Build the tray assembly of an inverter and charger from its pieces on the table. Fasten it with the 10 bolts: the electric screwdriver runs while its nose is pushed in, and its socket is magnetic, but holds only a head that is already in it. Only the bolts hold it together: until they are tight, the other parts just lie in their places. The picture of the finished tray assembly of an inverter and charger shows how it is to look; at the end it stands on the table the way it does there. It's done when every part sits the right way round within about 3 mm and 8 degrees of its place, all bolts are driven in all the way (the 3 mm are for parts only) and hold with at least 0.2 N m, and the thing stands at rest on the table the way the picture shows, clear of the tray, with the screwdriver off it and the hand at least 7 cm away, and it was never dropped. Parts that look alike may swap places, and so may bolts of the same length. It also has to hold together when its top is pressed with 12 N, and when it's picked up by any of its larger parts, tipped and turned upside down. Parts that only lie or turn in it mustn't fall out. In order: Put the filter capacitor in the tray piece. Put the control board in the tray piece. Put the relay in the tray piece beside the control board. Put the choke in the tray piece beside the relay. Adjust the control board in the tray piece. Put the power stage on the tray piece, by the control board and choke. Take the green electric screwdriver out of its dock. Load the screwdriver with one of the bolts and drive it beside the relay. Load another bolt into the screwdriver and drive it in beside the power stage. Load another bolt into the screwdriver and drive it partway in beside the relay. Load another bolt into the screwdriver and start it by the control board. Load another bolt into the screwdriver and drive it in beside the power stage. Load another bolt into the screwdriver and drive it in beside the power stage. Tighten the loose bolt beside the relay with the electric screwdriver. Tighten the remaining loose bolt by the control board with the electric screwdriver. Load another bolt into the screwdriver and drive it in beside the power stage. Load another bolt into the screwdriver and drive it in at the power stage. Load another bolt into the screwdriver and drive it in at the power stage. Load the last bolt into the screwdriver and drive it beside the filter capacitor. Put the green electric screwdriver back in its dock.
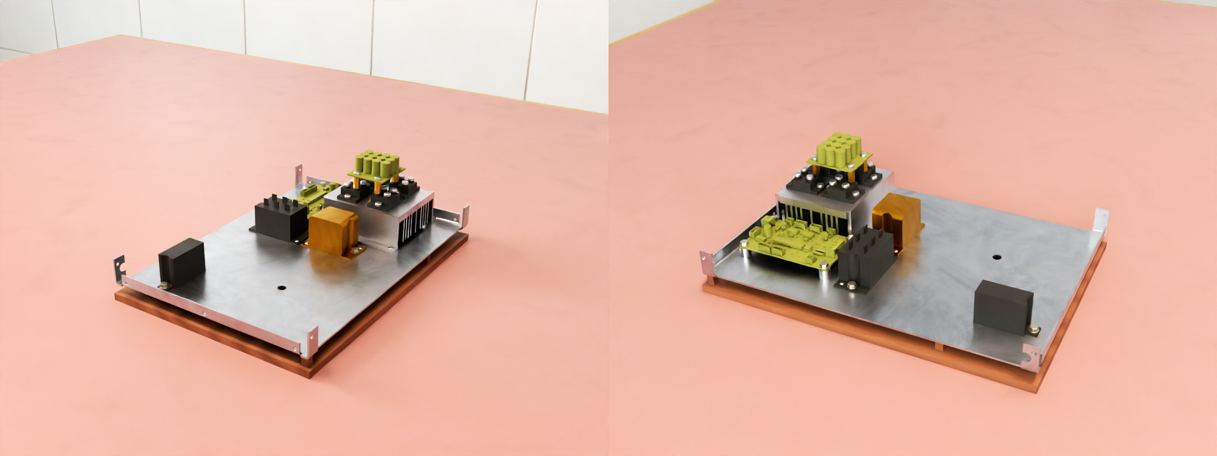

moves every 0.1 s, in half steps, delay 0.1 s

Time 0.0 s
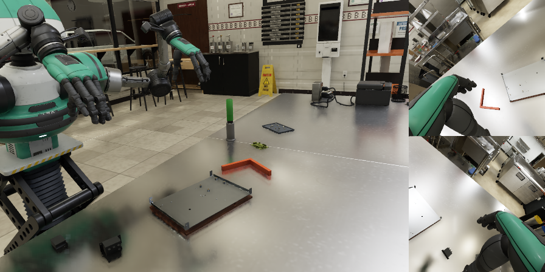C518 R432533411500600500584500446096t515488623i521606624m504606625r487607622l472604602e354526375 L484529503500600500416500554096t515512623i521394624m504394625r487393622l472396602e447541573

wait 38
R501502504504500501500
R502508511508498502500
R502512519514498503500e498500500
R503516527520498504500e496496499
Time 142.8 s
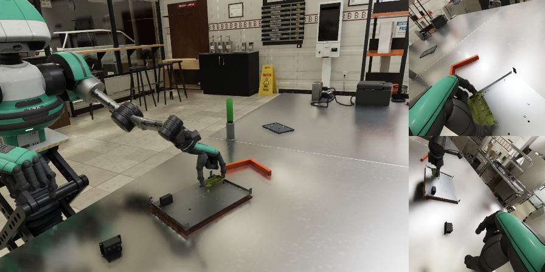C518 R407569387517599501599483505030t516515625i515577625m506544574r490540566l478539559e291524388 L500607467513598485419502441047t516496625i515413626m506455563r490457556l478458551e420565527

hold
hold
hold
hold
hold
hold
hold
hold
Lt501490500
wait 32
Lt500490500
hold
hold
hold
hold
hold
hold
hold
hold
hold
hold
hold
hold
hold
L500500500
L500504500502500500500
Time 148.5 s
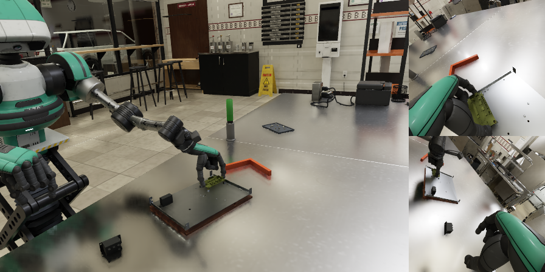C518 R407569387517599501599483505030t516515625i515577625m506544574r490540566l478539559e291524388 L500607467513598485419502441047t516496624i515413626m506455563r490457556l478458551e420565527

L498506500
L500506500
L500504500
hold
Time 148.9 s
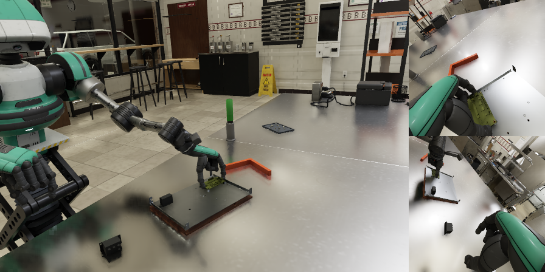C518 R407569387517599501599483505030t516515625i515577625m506544574r490540566l478539559e291524388 L500608467513598486419502441047t516496624i515413626m506455563r490457556l478458551e420565526

Lt500493500i500507500
Lt500498500i500502500
Lt500501500i500499500
Lt500501500i500498500
Lt500502500i500498500
Lt500501500i500498500
Lt500503500i500496500
Lt500504500i500492500m500501505r500501502l500501501
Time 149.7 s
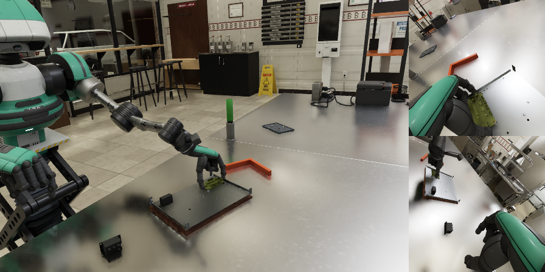C518 R407569387517599501599483505030t516515625i515577625m506544574r490540566l478539559e291524388 L500608467513598486419502441051t516499624i515412626m506455563r490457556l478458551e420565526

L500498500i500490499m500500506r500502506l501502505
Lt499501500i500490498m500500506r500502508l501502506
Li500489498m500500506r500502506l501502506
L504496503i501489498m500501505r500500504l500501504
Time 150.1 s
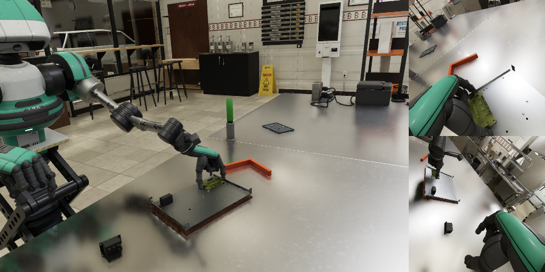C518 R407569387517599501598483505030t516515625i515577625m506544574r490540566l478539559e291524388 L499608466513598486419502441055t515502624i515409626m506456571r490460563l479460557e420565526

Li501488498
Li500494498r500500502
L500498500i499503500m500500501l500500501
Li499506501
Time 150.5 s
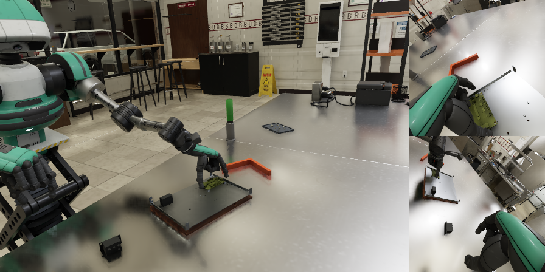C518 R407569387517599501599483505030t516515625i515577625m506544574r490540566l478539559e291524388 L500607467513598486419502441059t515502624i515400624m506457574r490460566l479461559e420565526

hold
Li500502501
hold
hold
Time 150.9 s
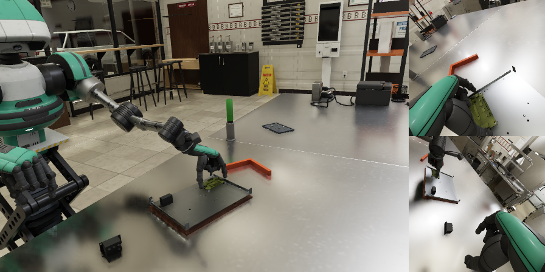C518 R407569387517599501599483505030t516515625i515577625m506544574r490540566l478539559e291524388 L500607467513598486419502441057t515502624i515404626m506457574r490460566l479461560e420565526

hold
L500496502
L498492502
L498486502
L498480502
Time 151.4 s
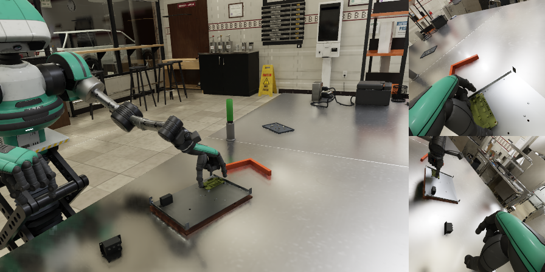C518 R407569387517599501599483505030t516515625i515577625m506544574r490540566l478539559e291524388 L499605467513598486419502441057t515502624i515404626m506457574r490460566l479461560e420565527

L499470504
L499464504
L500466502
L498472500
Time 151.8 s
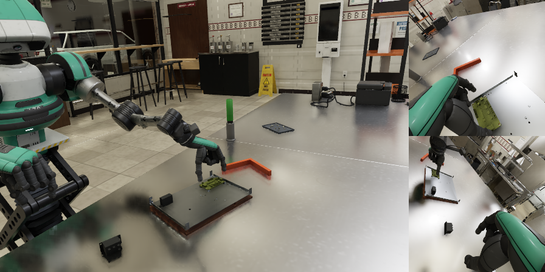C518 R407569387517599501599483505030t516515625i515577625m506544574r490540566l478539559e291524388 L499599467513598486419502441057t515502624i515404626m506457574r490460566l479461560e421564527

L498482500
hold
hold
hold
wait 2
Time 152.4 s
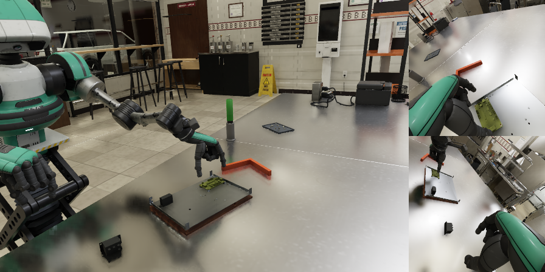C518 R407569387517599501599483505030t516515625i515577625m506544574r490540566l478539559e291524388 L499597467513598486419502441057t515502624i515404626m506457574r490460566l479461560e422564527

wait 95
B501500500
B506500500
B514500500
B521500501
B527500501
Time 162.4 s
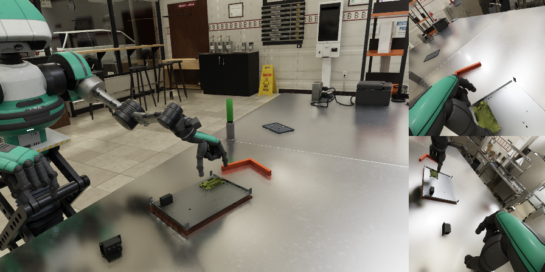C518 R413569384517599501598483505030t516515625i515577625m506544574r490540566l478539559e296524385 L504597464513598486419502441057t515502624i515404626m506457574r490460566l479461560e426564525

B532500501
B534500501
B534500501
B532500501
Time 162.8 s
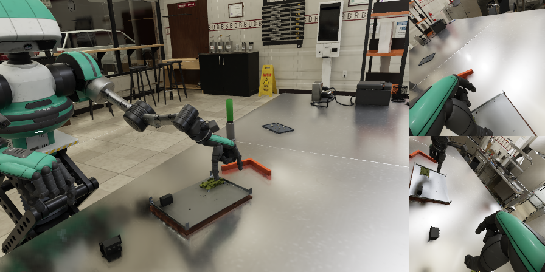C518 R425569376516599501598483505030t516515625i515577625m506544574r490540566l478539559e308524378 L517597457513598486420502441057t515502624i515404626m506457574r490460566l479461560e437564518

B528500501
B521500501
B514500500
hold
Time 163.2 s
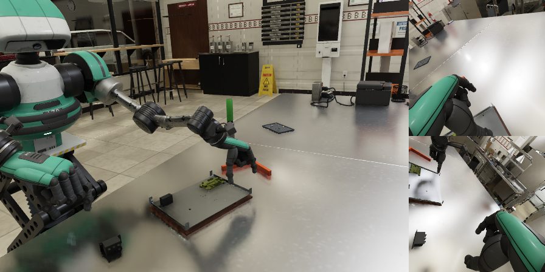C518 R432569372516599501599484505030t516515625i515577625m506544574r490540566l478539559e316524373 L524598453513598486420502441057t515502624i515404626m506457574r490460566l479461560e445564513

hold
hold
hold
L502502500
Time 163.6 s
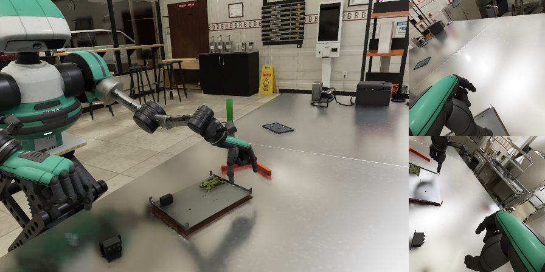C518 R432569372517599501598483505030t516515625i515577625m506544574r490540566l478539559e316524373 L523597453513598486420502441057t515502624i515404626m506457574r490460566l479461560e445564513

hold
hold
hold
hold
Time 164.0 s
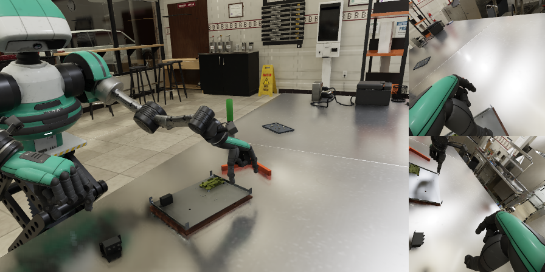C518 R432569372517599501598483505030t516515625i515577625m506544574r490540566l478539559e316524373 L523597453513598486420502441057t515502624i515404626m506457574r490460566l479461560e445564513

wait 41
Li500499500
L495500497500504500500i500501500
L487500493502512498500t500499500i500499500
L474500489503524496500t500498500i500501500
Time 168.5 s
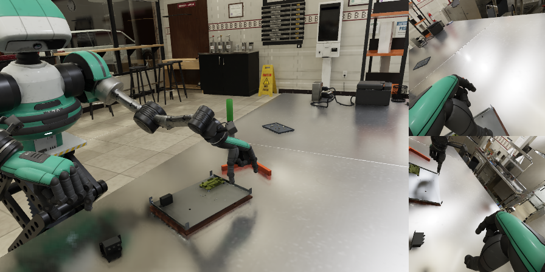C518 R432569372517599501598483505030t516515625i515577625m506544574r490540566l478539559e316524373 L523597453513598486418502442057t515502624i515404626m506457574r490460566l479461560e445565514

L459500480505538495500t500492501i500506501m500500499r500500499l500500499
L447500471507552493500t501484501i501515502m500500497r500500497l500500497
L440502465507562493500t501475499i501524500
L434502464507564493500t501479498i501520499m500500497r500500497l501500497
